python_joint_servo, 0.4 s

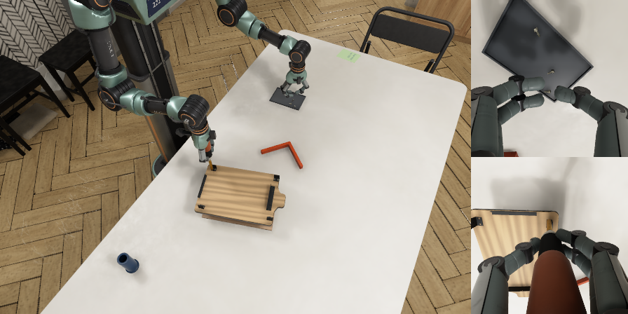R joints -5 11 111 15 -106 -109, 388 -269 199, 0 6 -100, -40 91 5, 18, tips 0 -18 145, 12 16 146, -12 18 146. L joints 14 4 62 4 -77 -141, 480 272 50, 0 0 -100, 76 65 0, 11, tips 0 14 130, 12 -13 131, -12 -14 130. Torso joints 899. Base. Camera 828 -720 1088, -32 45 -83, 86 52 -5
right.servo_j([-0.081, 0.195, 1.945, 0.265, -1.848, -1.897])
right.gripper.move(0.018)
right.move_thumb(0.000, -0.018, 0.145)
right.move_index(0.012, 0.016, 0.146)
right.move_middle(-0.012, 0.018, 0.146)
left.servo_j([0.251, 0.070, 1.089, 0.070, -1.342, -2.461])
left.gripper.move(0.011)
left.move_thumb(0.000, 0.014, 0.130)
left.move_index(0.012, -0.013, 0.131)
left.move_middle(-0.012, -0.014, 0.130)
torso.move(0.899)
base.move(0.000, 0.000, 0.000)

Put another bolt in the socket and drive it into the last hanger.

right.servo_j([-0.073, 0.200, 1.958, 0.272, -1.868, -1.891])
right.gripper.move(0.004)
right.move_thumb(0.000, 0.013, 0.129)
right.move_index(0.012, -0.007, 0.136)
right.move_middle(-0.012, -0.009, 0.134)
left.servo_j([0.251, 0.070, 1.088, 0.070, -1.341, -2.461])
left.gripper.move(0.010)
left.move_index(0.012, -0.014, 0.131)
left.move_middle(-0.012, -0.013, 0.130)
